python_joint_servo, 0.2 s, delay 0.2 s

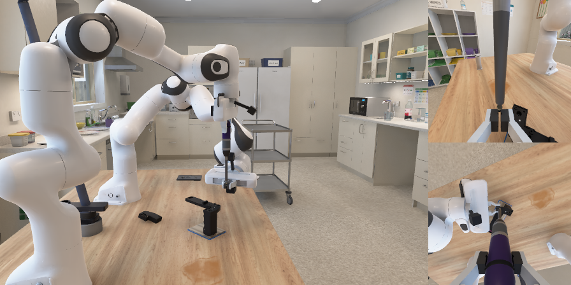R joints -33 2 70 108 -2 71 57, 519 -32 393, 0 0 -100, -34 -94 0, 30. L joints -24 47 50 116 63 58 39, 524 -23 179, -34 -93 -12, -94 34 0, 3. Camera 425 -1118 524, 5 99 -16, 100 -5 0
right.servo_j([-0.584, 0.042, 1.222, 1.892, -0.043, 1.235, 1.000])
right.gripper.move(0.030)
left.servo_j([-0.415, 0.814, 0.874, 2.020, 1.092, 1.017, 0.685])
left.gripper.move(0.003)

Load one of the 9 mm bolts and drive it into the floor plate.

right.servo_j([-0.584, 0.041, 1.223, 1.890, -0.042, 1.237, 1.000])
right.gripper.move(0.000)
left.servo_j([-0.425, 0.790, 0.888, 2.029, 1.100, 1.025, 0.698])
left.gripper.move(0.005)
